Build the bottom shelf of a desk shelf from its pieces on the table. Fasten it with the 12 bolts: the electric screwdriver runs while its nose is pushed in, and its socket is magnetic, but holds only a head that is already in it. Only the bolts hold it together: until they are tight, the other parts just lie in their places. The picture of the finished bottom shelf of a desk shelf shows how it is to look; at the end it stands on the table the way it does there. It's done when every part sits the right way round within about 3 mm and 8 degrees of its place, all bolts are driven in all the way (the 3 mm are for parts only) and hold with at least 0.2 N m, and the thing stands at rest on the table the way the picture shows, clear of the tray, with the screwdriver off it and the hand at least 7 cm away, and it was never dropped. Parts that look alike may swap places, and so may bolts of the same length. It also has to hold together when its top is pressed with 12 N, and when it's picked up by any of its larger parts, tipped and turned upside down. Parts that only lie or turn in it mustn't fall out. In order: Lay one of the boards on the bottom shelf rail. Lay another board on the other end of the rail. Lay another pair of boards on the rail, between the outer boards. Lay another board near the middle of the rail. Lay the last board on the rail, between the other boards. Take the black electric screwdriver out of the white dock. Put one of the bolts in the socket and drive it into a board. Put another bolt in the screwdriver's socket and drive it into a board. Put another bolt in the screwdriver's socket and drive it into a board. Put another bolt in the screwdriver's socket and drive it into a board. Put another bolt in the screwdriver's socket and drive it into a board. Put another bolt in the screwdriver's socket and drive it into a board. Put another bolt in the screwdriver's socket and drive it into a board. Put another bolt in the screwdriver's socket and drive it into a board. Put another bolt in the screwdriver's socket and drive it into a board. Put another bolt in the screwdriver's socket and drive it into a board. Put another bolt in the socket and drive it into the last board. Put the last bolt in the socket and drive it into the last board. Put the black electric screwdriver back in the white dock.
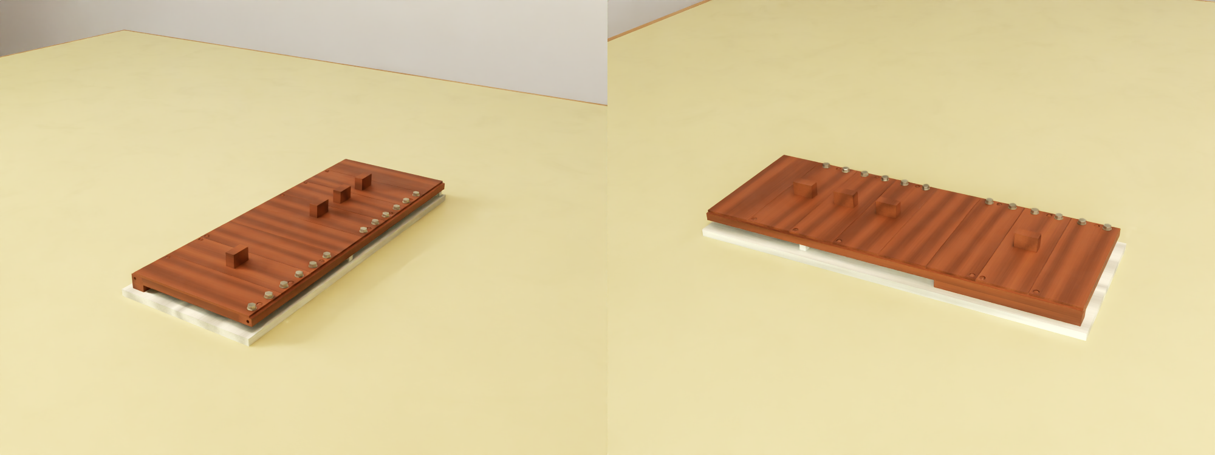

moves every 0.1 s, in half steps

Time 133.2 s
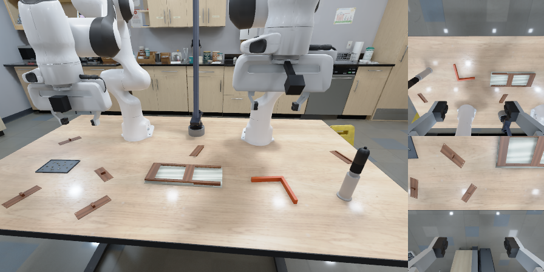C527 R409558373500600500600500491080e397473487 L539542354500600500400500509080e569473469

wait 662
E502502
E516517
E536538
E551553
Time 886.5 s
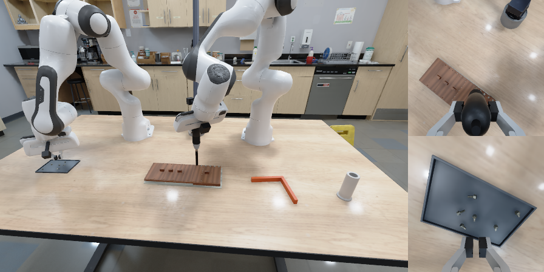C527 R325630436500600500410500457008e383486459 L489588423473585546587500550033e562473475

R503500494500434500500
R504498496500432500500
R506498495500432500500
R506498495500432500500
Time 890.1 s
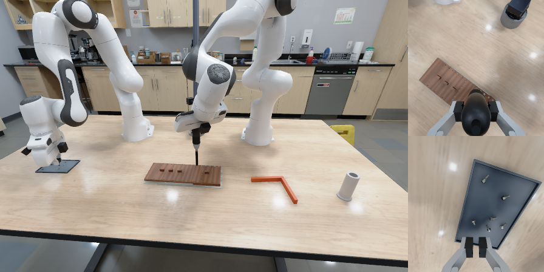C527 R333627425500600500472500596008e366482475 L489588423473585546587500550033e562473475

R502510498500468498500
R502514500500482498500
R502512500500492500500
hold
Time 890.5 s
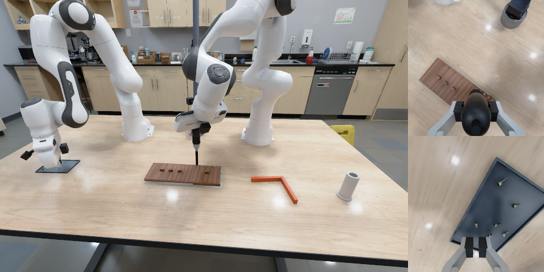C527 R334630424500600500457500590008e363484474 L489588423473585546587500550033e562473475

hold
R500500500
hold
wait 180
R500506500
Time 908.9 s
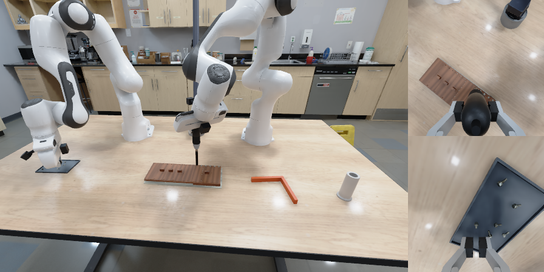C527 R334630424500600500457500590008e363484474 L489588423473585546587500550033e562473475

R500512500
R500516500
R500514500
R500512502
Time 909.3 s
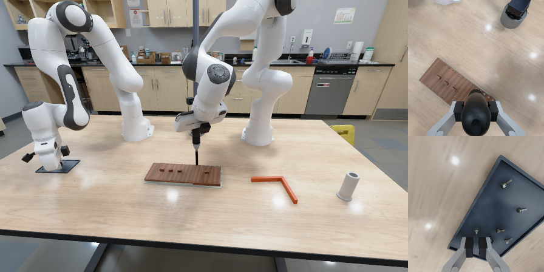C527 R333633424500600500457500590008e362486472 L489588423473585546587500550033e562473475

R500512502
R500510500
R500506500
R500502500
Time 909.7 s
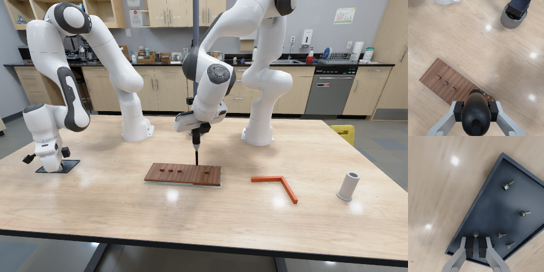C527 R333635425500600500457500590008e360487471 L489588423473585546587500550033e562473475

R500502500
hold
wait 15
R500502500
hold
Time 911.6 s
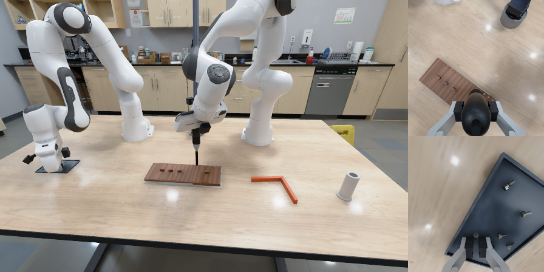C527 R333635424500600500457500590008e360487470 L489588423473585546587500550033e562473475

hold
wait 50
R500500500500500500497
hold
hold
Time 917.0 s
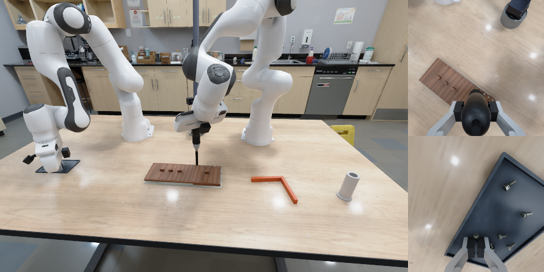C527 R333635424500600500457500590002e360487470 L489588423473585546587500550033e562473475

hold
hold
hold
R500500500500500500496
hold
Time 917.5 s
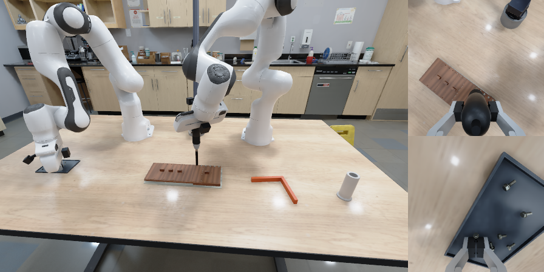C527 R333635424500600500457500590002e360487470 L489588423473585546587500550033e562473475

hold
R500500500500500500508
hold
hold
hold
R500500500500500500508
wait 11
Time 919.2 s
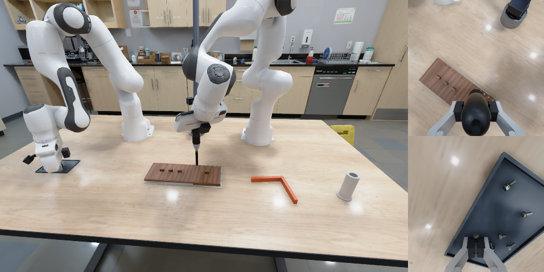C527 R333635424500600500457500590002e360487470 L489588423473585546587500550033e562473475

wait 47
R502498500500500500490
R502494500
R502486500500502500500
R510476495502510498500
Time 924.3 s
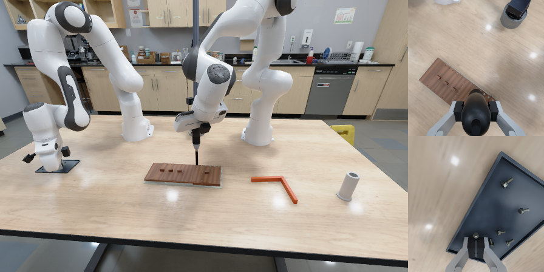C527 R334633425500600500458500591002e361486471 L489588423473585546587500550033e562473475

R523468488504520498500
R540472480508534497500
R556484475512546495500
R568492470516556495500
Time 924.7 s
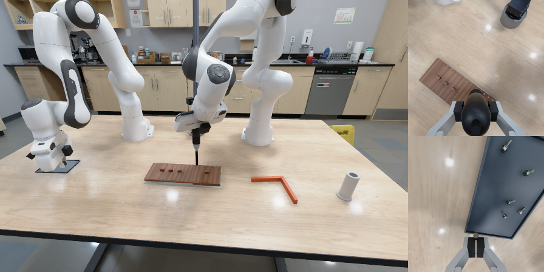C527 R343629420504600506486494599002e368483472 L489588423473585546587500550033e562473475

R575492467518562494500
R580490469520564496500
R582490473520564498500
R582494477520562498500
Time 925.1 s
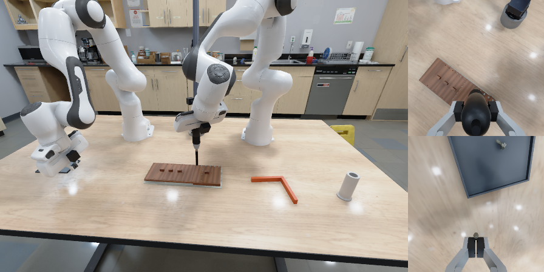C527 R360627414511598517533480592002e375482469 L489588423473585546587500550033e562473475

R583496481520562498500
R583496483522564500500
R585494482522564502500
R587494486522562502500 L500500500
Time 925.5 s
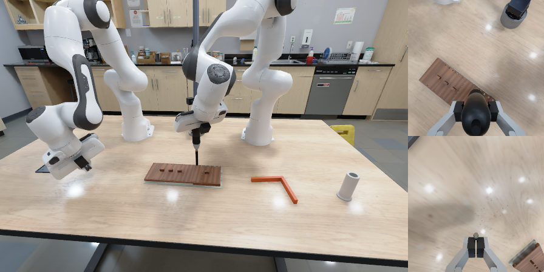C527 R378626410521595525572468562002e380482466 L489588423473585546587500550033e562473475

R587494490522562500500 L500502500
R586494492522562500500 L500502500
R586492494524562500500 L500502500
R586492498526562500500 L500504500
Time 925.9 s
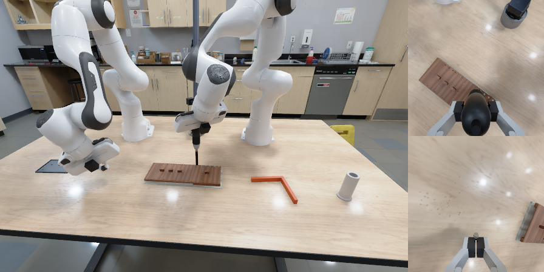C527 R397624409532590529591462517002e385483464 L489588423473585546587500550033e561473475

R585494502526562500500 L500506502
R585494506526562500500
R587492512528560500500 L500506502
R588490514530560497500 L502506500
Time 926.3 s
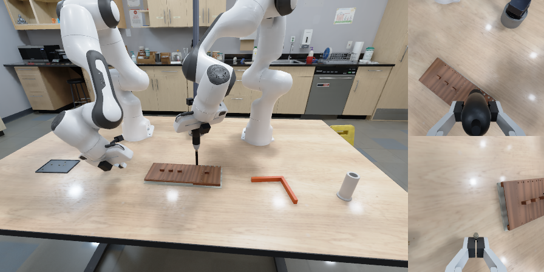C527 R415623411545584529587465467002e389483463 L489588423473585546587500550033e561473474

R588490516530560495500
R586492520532558495500
R584492523534556495500
R581492527536556493500
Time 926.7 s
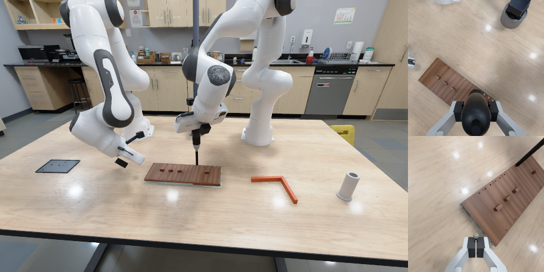C527 R434621415560576525563476426002e393482464 L489589423473584547587500550033e561473474

R579492531536554493500 L500506502
R571492532535548491500
R563494529531540491500
R552500523526530494500
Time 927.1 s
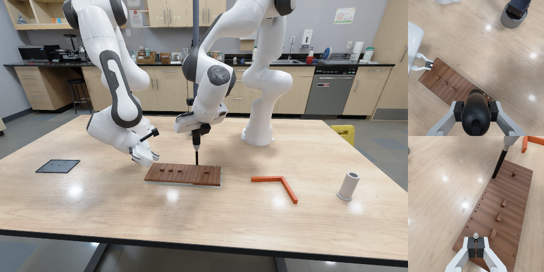C527 R449620421571567521533495406002e396482464 L489589423473584546587500550033e561473474

R546508518518520496500 L498504502
R537516515510510497500
R533520511504504498500
R527522508 L500506500
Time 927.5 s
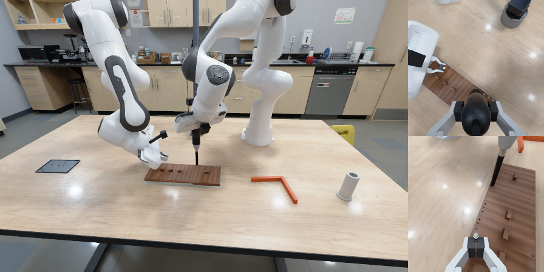C527 R456623424574564520526501403002e398485460 L489589423474585546587500550033e561473474

R521522506
R512520505
R506518501 L502506500
R502514500
